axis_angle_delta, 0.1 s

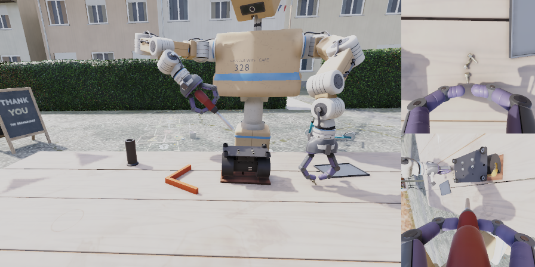R 392 -152 231, -3 70 -72, 0 -72 -70, 23, tips 0 -20 130, 0 19 130. L 485 212 18, 0 0 -100, -24 97 0, 9, tips 0 13 130, 0 -12 130. Base. Camera 1175 2 366, -93 -24 -28, -24 97 -2

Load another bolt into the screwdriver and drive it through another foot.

right position: 0.0 0.0 0.1; gripper: 0.8; thumb: 0.0 1.4 -0.8; index: 0.0 -2.2 -1.4
left position: -0.2 -0.1 -0.9; rotation: 0.02 0.02 1.00 2.5; gripper: 0.9; thumb: 0.0 0.0 0.0; index: 0.0 0.0 0.0
base: 0.0 0.0 0.0
